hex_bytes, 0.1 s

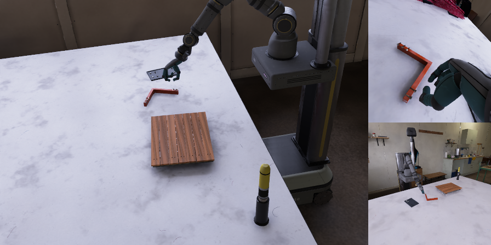R -120 990 1674, 3 92 -38, -97 12 21, 5, tips 15 27 90, 15 53 92, 5 37 61. Base. Camera 1802, -4 59 80, 100 6 0

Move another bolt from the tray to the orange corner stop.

71F8547A283C7A878DF11800800800800800800800800800800800800
